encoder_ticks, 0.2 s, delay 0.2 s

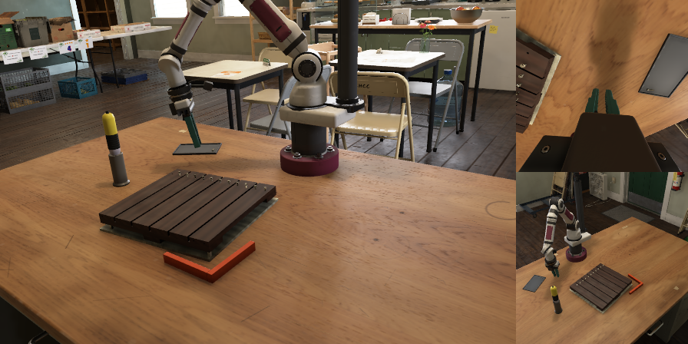R joints 57 32 112 -17 55 -18, 174 -280 82, -12 14 -98, -79 -61 1, 12. Camera 1049 673 506, -71 -59 -38, -62 78 -7
2697,2412,3319,1860,2672,1846,12

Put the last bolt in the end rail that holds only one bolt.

2708,2464,3267,1752,2758,1677,12
